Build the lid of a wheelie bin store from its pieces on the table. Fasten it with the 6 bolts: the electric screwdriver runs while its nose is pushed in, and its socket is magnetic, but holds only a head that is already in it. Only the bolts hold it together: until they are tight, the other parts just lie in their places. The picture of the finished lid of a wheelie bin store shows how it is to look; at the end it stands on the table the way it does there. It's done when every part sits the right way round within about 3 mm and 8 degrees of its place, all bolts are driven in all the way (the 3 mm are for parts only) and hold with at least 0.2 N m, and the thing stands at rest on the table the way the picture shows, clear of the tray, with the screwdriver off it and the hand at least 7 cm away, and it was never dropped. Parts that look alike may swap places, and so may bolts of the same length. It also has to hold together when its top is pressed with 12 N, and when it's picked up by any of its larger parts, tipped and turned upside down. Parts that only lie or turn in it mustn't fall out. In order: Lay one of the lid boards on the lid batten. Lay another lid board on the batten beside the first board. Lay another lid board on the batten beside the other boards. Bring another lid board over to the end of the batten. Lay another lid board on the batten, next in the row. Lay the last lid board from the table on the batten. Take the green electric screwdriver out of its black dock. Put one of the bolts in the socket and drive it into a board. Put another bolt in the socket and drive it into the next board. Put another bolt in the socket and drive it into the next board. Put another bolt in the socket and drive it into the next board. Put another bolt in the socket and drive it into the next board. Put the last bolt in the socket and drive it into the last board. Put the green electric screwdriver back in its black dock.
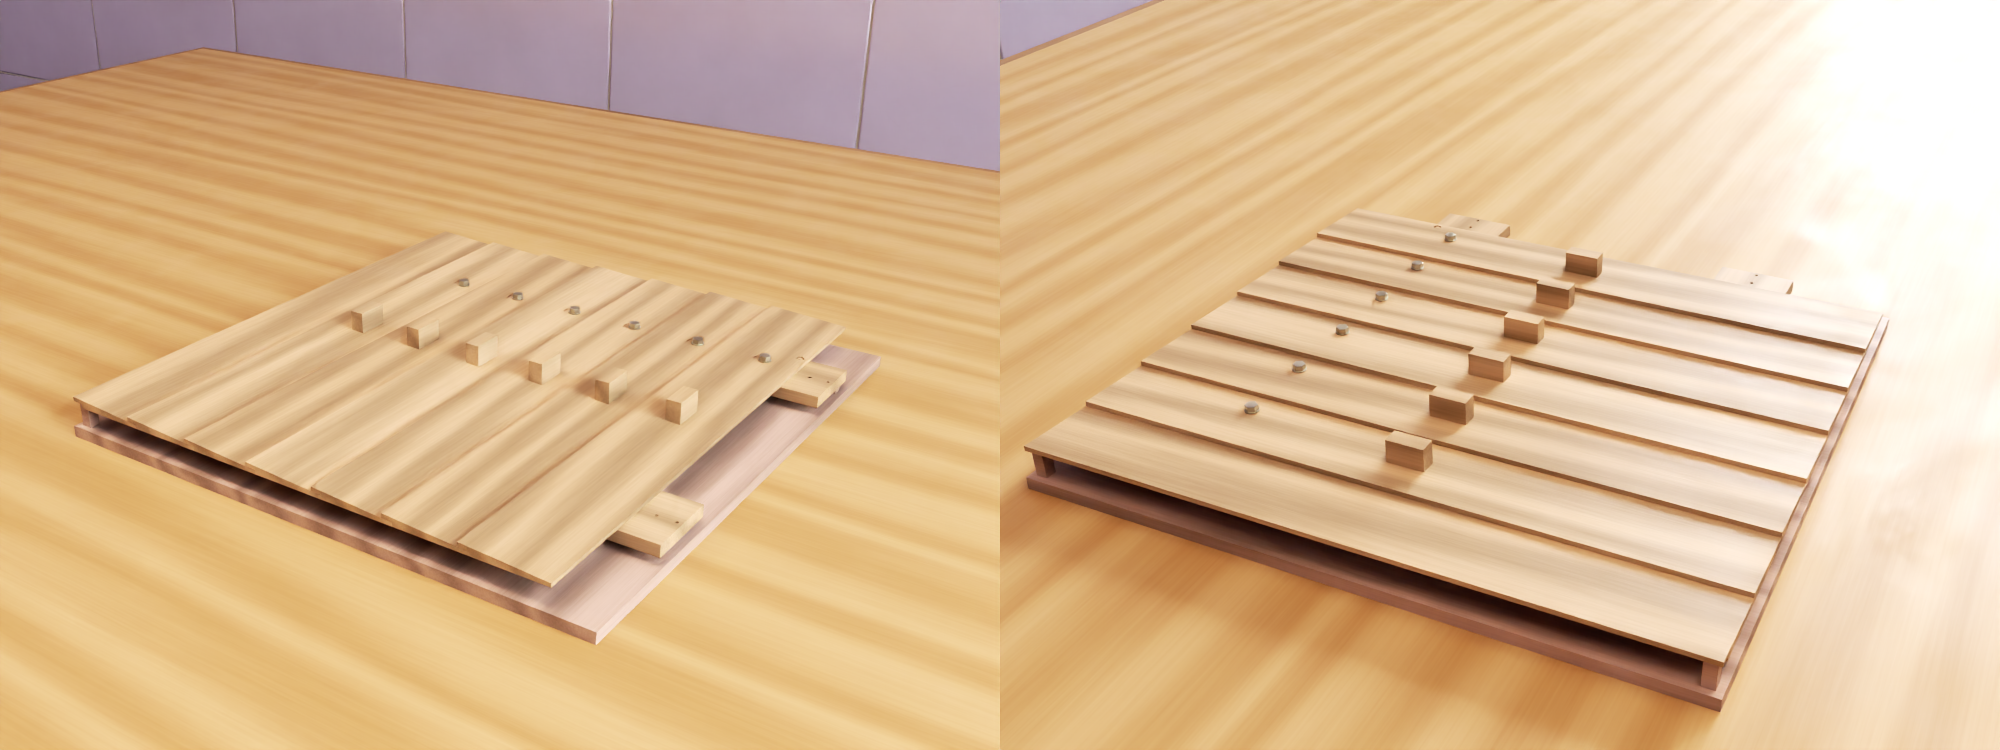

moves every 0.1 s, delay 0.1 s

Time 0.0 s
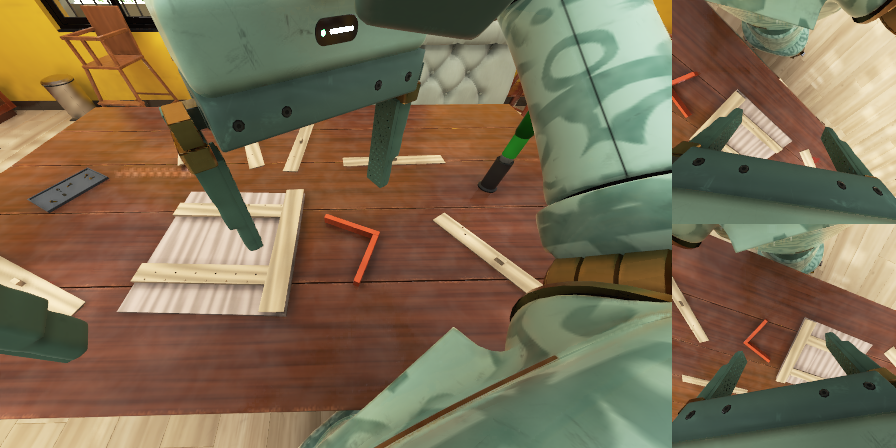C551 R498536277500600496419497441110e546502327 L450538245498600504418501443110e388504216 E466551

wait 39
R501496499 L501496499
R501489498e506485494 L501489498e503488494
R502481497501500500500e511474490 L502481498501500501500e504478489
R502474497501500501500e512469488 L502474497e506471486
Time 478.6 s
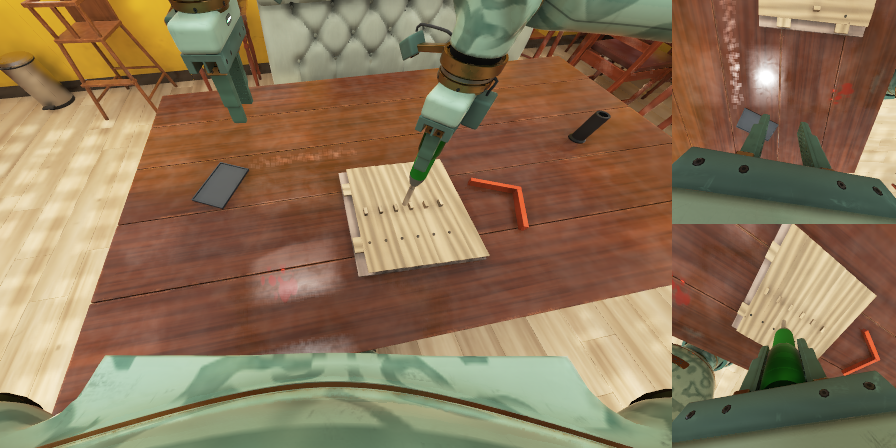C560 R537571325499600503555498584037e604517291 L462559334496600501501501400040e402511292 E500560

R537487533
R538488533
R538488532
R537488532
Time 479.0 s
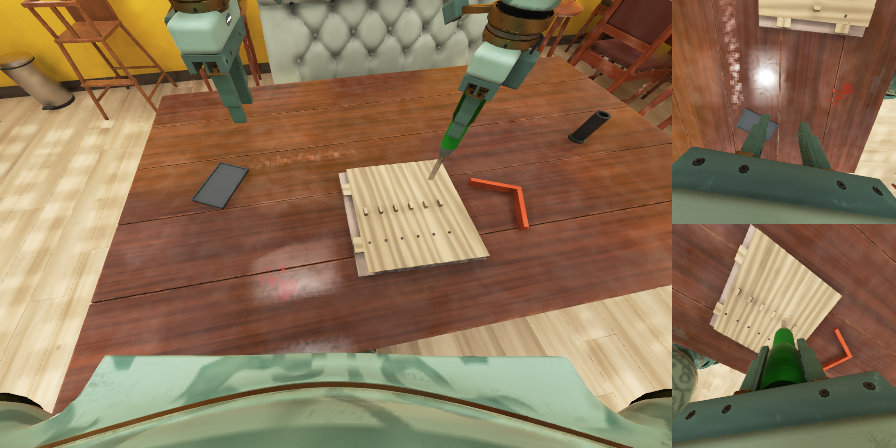C560 R553567340498600503555499584037e608514287 L462559334496600501501501400040e402511292 E500560

R537488533
R538488533
R539488533
R536488530
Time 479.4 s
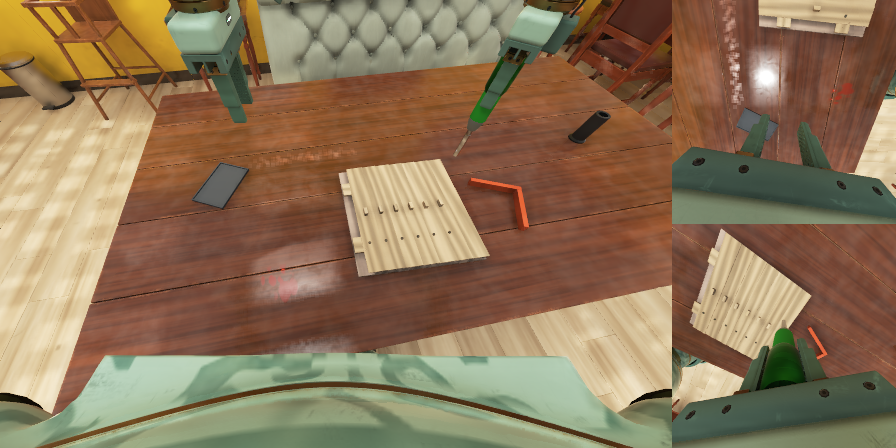C560 R569562354498600503555499584037e606512288 L462559334496600501501501400040e402511292 E500560

R531488526
R523491519
R515493513
R508496507
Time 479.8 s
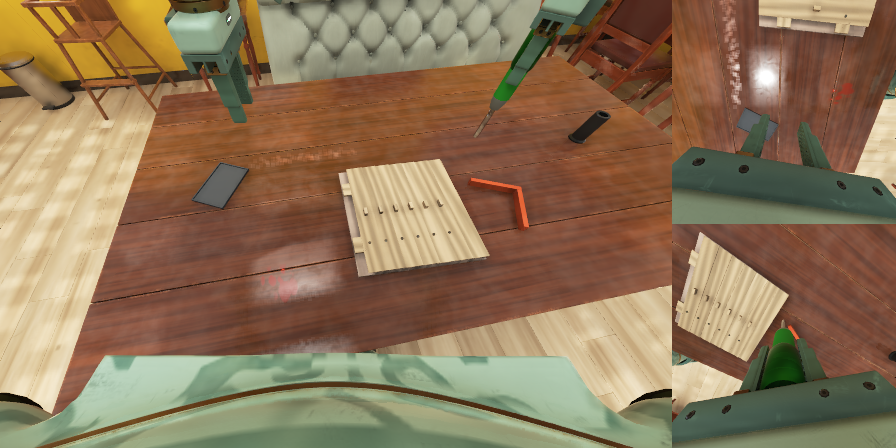C560 R581558364498600503555499584037e600511291 L462559333496600501501501400040e402511292 E500560

hold
R500498500
hold
hold
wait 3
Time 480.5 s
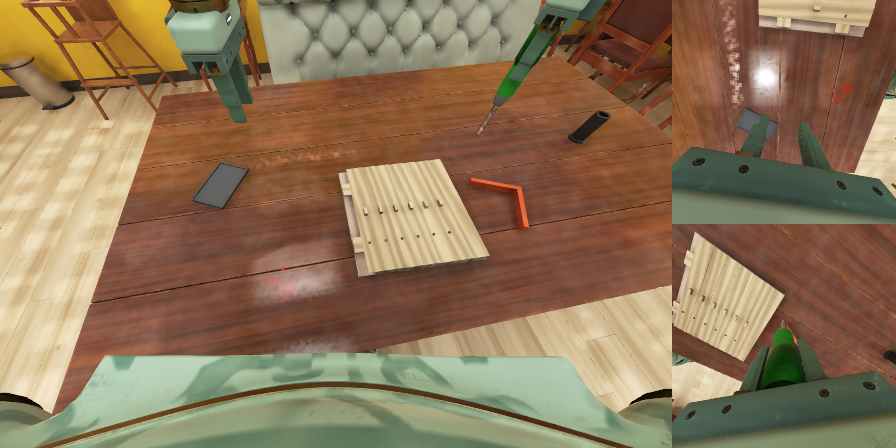C560 R582558366499600503555498584037e598511293 L462559334496600500501501400040e402511292 E500560

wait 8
B500498500
B501493501
B501486503
B502479504
B503472505
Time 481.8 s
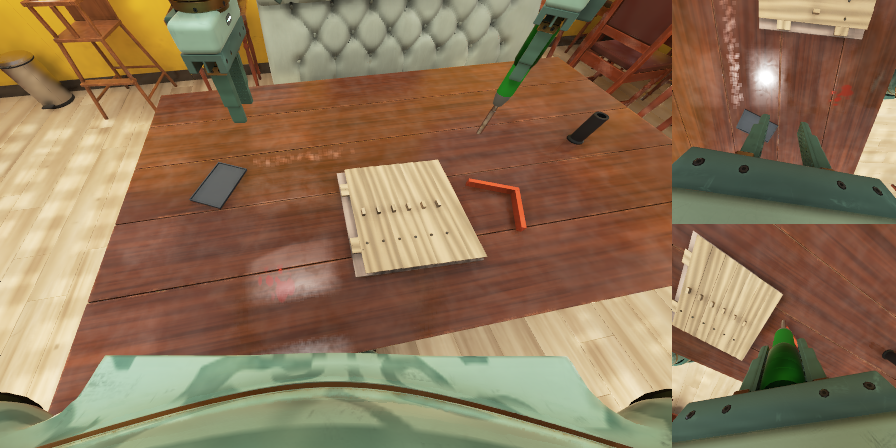C560 R582558366499600504555498584037e598511292 L462559334497600500501501400040e403511292 E500560

B503466506
B503461507
B504455508
B505449509
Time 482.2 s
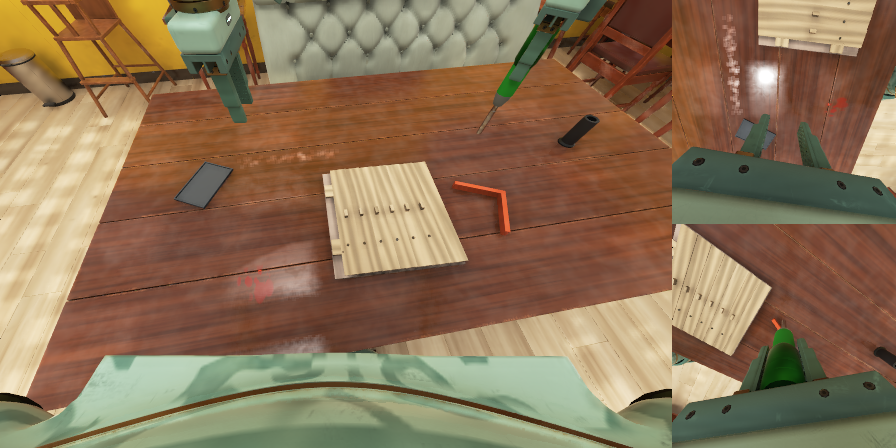C560 R582558366499600503555498584037e598511293 L462559333497600500501501400040e403511292 E500560

B506445509
B506441510
B506437511
B506435511
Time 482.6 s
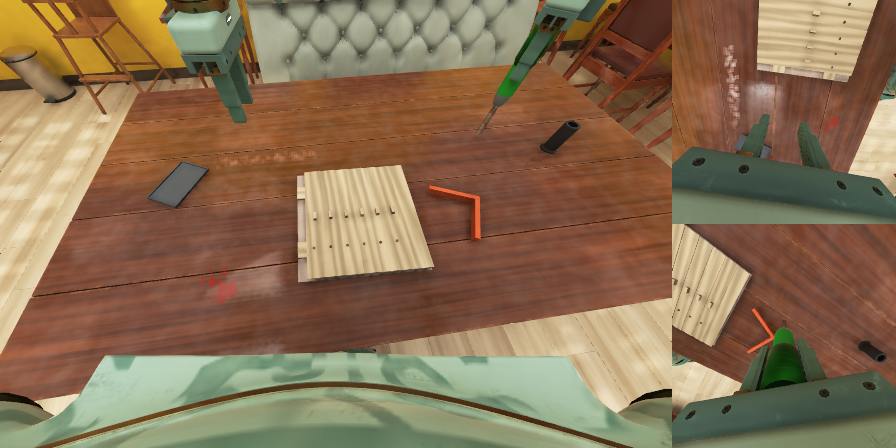C560 R582558366499600503555498584037e598511292 L462559333497600500501500400040e403511292 E500560

B507433512
B507432512
B507431512
B507432512
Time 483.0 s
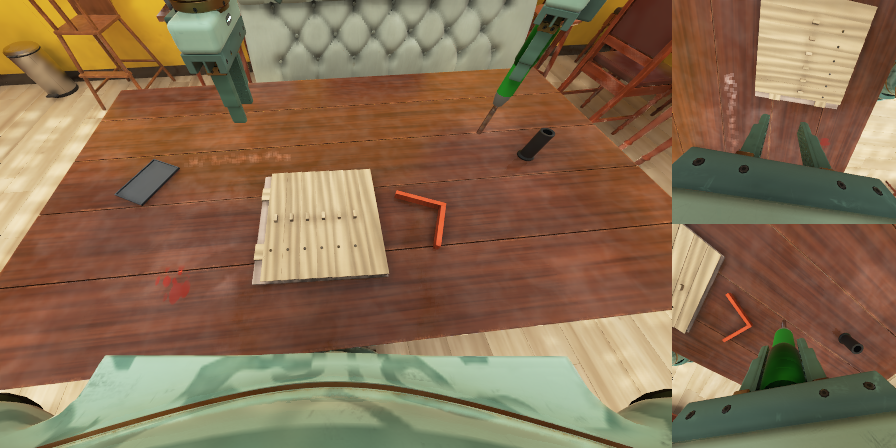C560 R582558366499600504555498584037e598511292 L462559333496600500501501400040e402511292 E500560

B506432512
B506433511
B506435511
B506438511
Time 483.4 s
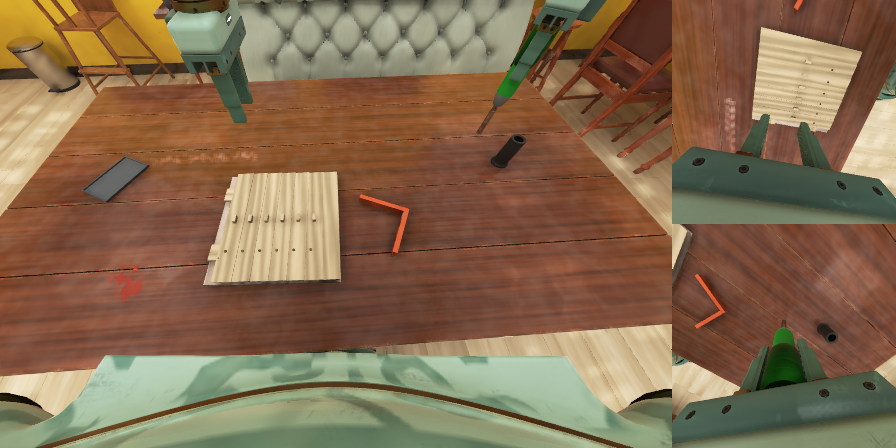C560 R582558366499600504555498584037e598511293 L462559334496600501501501400040e402511292 E500560

B506443510
B506446509
B505451508
B504455508
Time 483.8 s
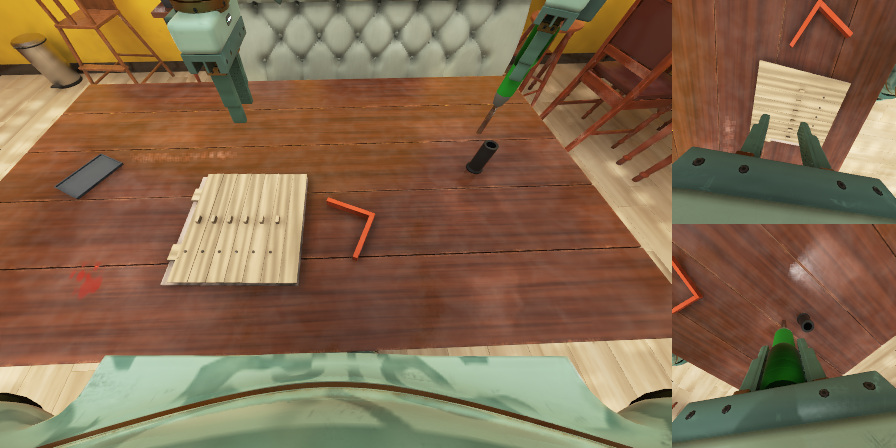C560 R582558366498600503555498584037e598511293 L462559333496600500501501400040e402511292 E500560

B503461507
B503467506
B503474505
B502481503
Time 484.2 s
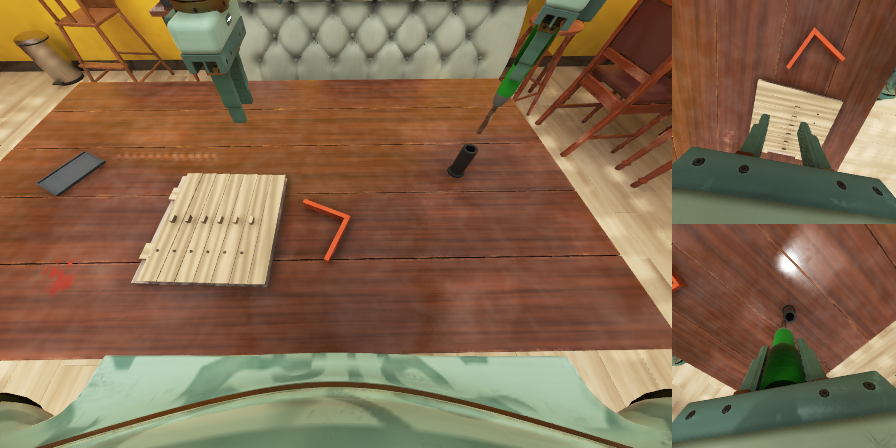C560 R582558366498600504555498584037e598511293 L462559334496600501501501400040e402511292 E500560

B501488502
B500494501
hold
hold
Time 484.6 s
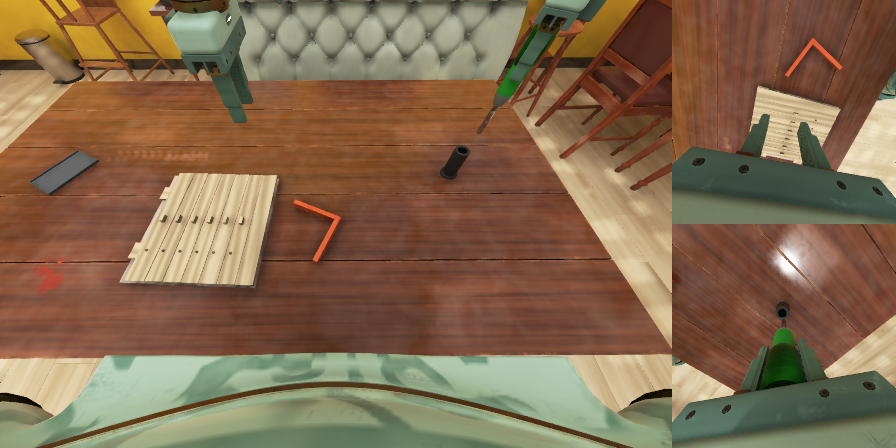C560 R582558366498600503555498584037e598511293 L462559333496600500501501400040e402511292 E500560

hold
hold
hold
hold
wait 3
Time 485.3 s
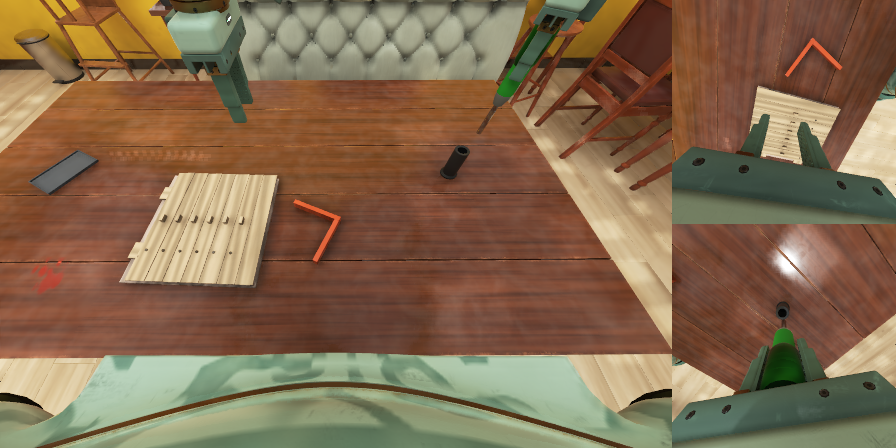C560 R582558366499600504555498584037e598511293 L462559334496600500501501400040e402511292 E500560

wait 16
R499499499
R498503499
R497509500
R496516501
R496522501500500499500
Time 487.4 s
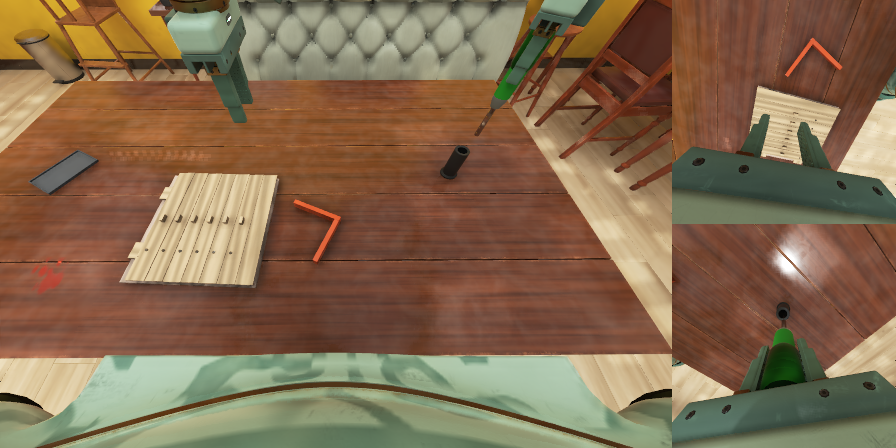C560 R581560366499600503555498584037e598512293 L462559334496600501501501400040e402511292 E500560

R496526501
R497527500
R499528499
R499528499
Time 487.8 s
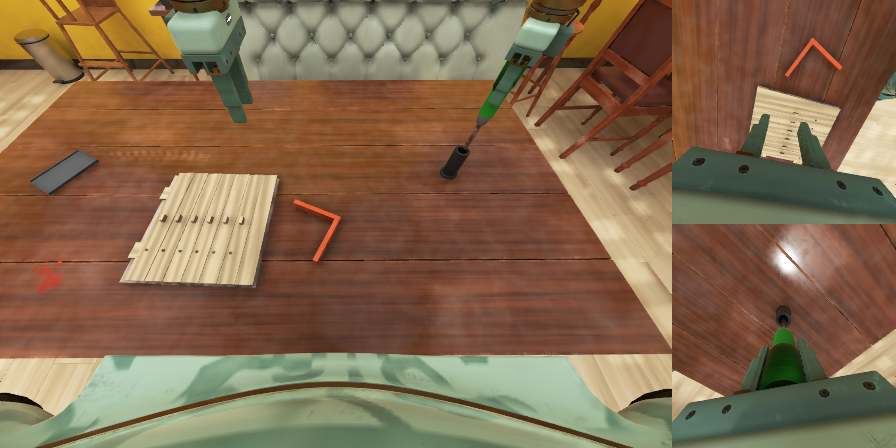C560 R580571367500600503555498584037e599518294 L462559333496600500501501400040e402511292 E500560

R499528499
R500527499
R501523498
R500518498
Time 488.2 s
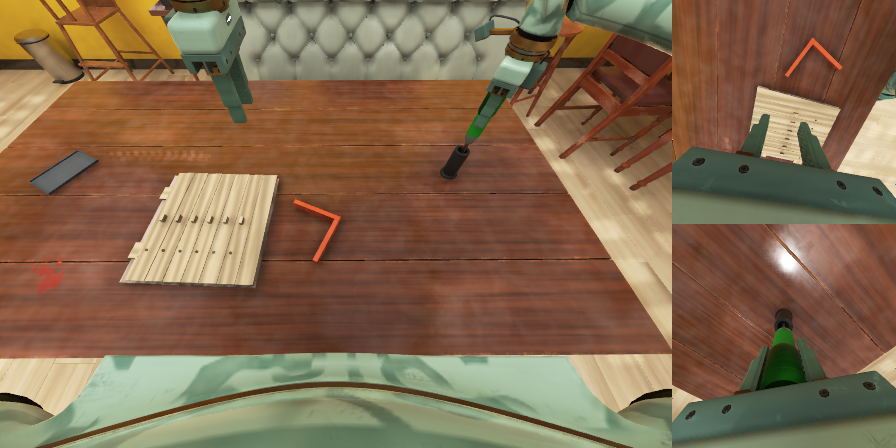C560 R580584367500600503555498584037e601525294 L462559333496600500501501400040e402511292 E500560

R500512498
R499508499
R499504499
R500502499
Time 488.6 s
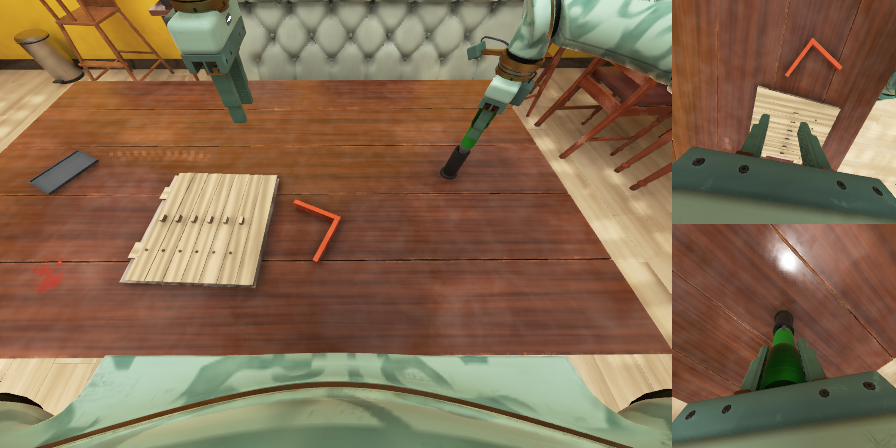C560 R580591366499600504555497584037e602528294 L462559333496600500501501400040e402511292 E500560

hold
hold
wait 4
R501500499
R501501499
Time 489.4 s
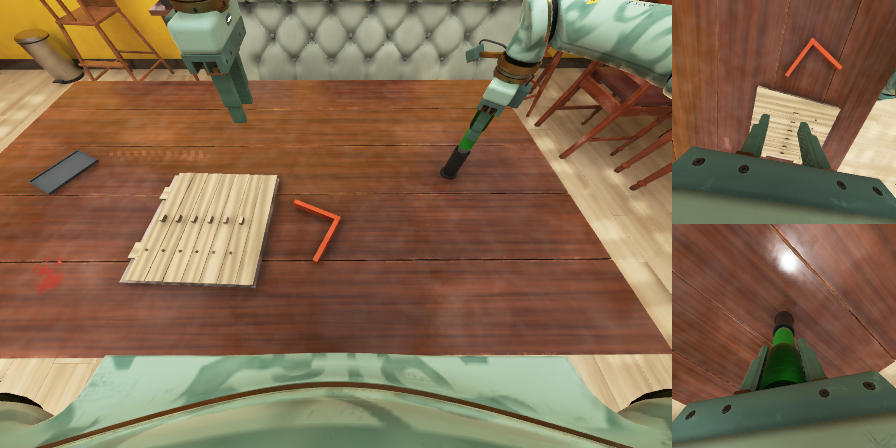C560 R580592367499600504555497584037e602529294 L462559333496600500501501400040e402511292 E500560

R501500498500500499500
hold
hold
hold
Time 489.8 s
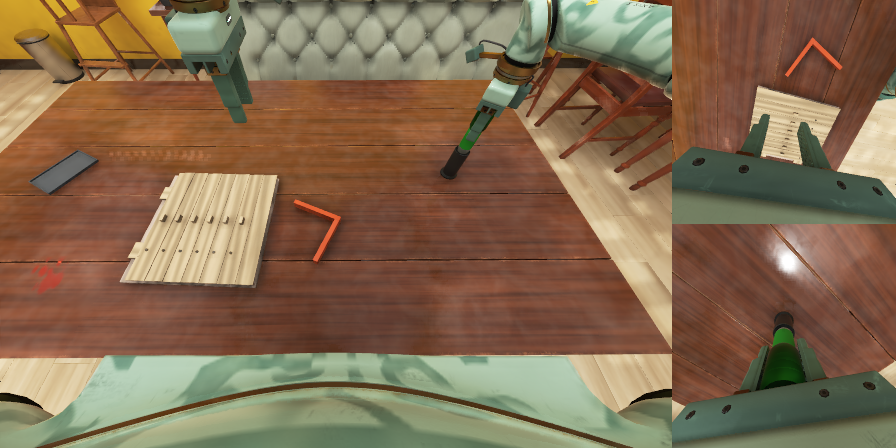C560 R580592367499600504555497584037e602529294 L462559334496600500501501400040e402511292 E500560

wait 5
R501501499499500499533
hold
hold
R500500499500500500500
R500498499
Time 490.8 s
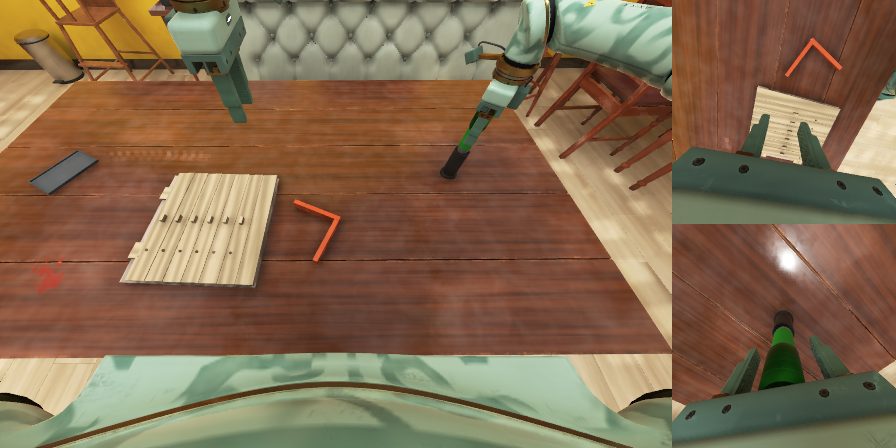C560 R580593366500600503555497584070e601529295 L462559334496600500501501400040e402511292 E500560

R500495499
R500490500
R500481500
R500473500
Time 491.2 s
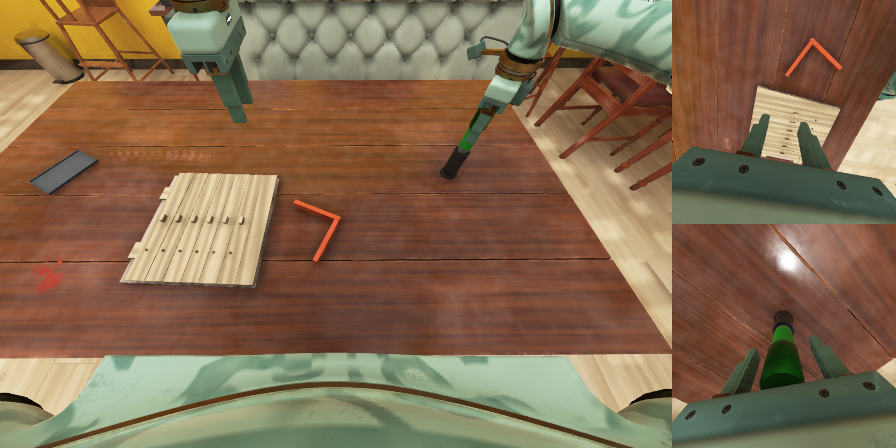C560 R580590366500600504555497584070e602528294 L462559334496600500501501400040e402511292 E500560

R500465499
R500462499
R500463500
R500469500
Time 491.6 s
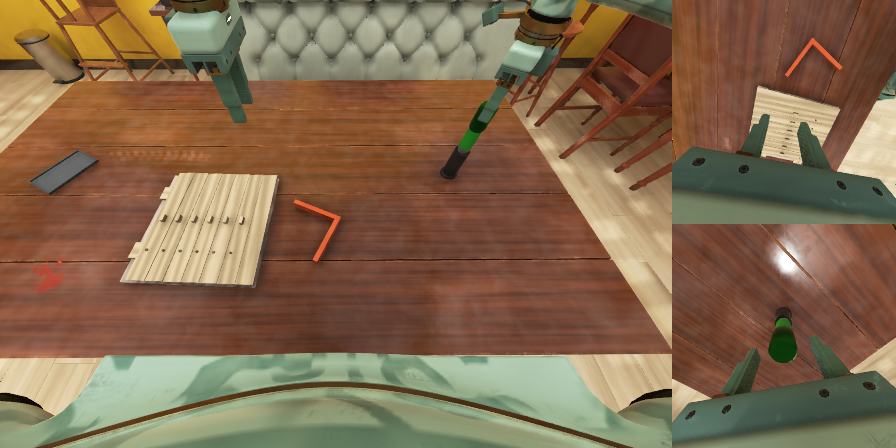C560 R580575367499600504555497584070e601521294 L462559334496600501501501400040e402511292 E500560

R500478500
R500486499
R500493499
hold
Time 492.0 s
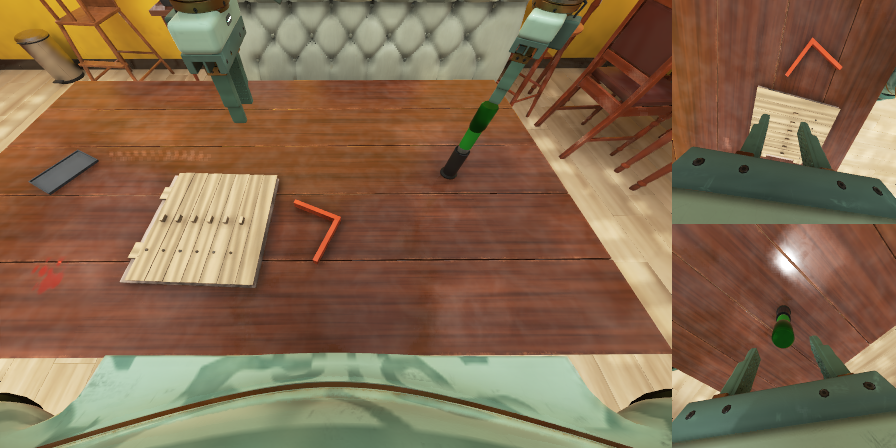C560 R580567367499600504555497584070e599516294 L462559334496600500501501400040e402511292 E500560

hold
hold
hold
hold
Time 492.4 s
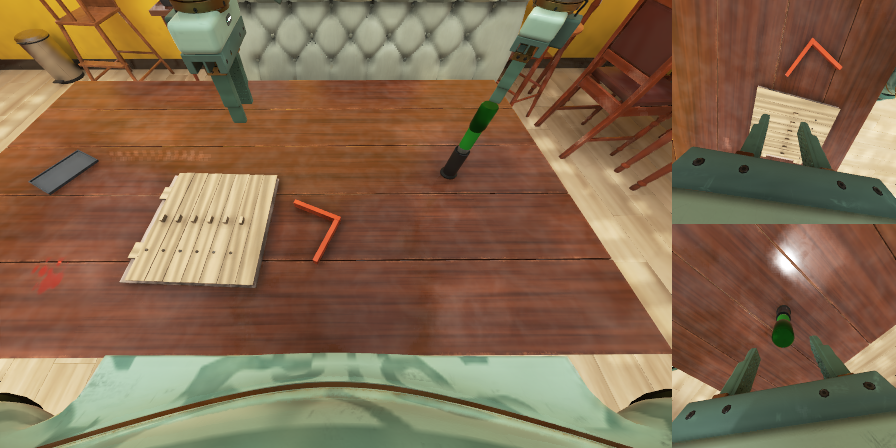C560 R580567367500600504555497584070e599515294 L462559334496600500501501400040e402511292 E500560

hold
hold
hold
hold
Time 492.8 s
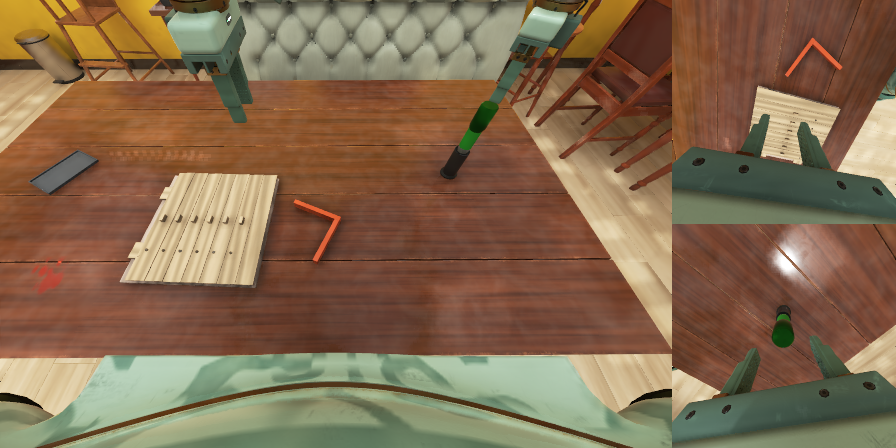C560 R580567367500600504555497584070e599516294 L462559334496600501501501400040e402511292 E500560

done
